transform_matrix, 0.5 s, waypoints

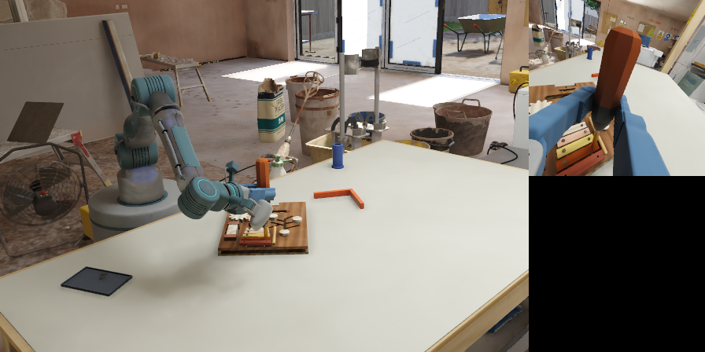R 642 41 166, -10 96 -27, 99 10 0, 33. Base. Camera 1688 -878 713, -71 62 -34, 67 74 -5
matrix: -0.026 0.995 -0.099 0.642 0.267 0.102 0.958 0.041 0.963 -0.002 -0.268 0.166; gripper: 0.033
base: 0.000 0.000 0.000

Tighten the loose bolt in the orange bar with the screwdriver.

matrix: -0.028 0.995 -0.100 0.641 0.268 0.104 0.958 0.041 0.963 0.000 -0.269 0.161; gripper: 0.020
base: 0.000 -0.001 0.000
